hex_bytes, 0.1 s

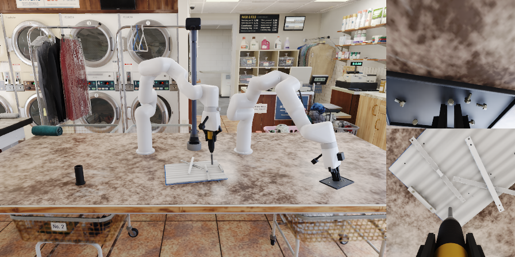R 97 436 1377, 0 100 0, -82 0 57, 35. L 730 595 1218, 23 94 -25, 74 -1 67, 8. Camera 627, 0 27 96, 100 0 0

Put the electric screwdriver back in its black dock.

800800800800800800FFF800800800800800800E61
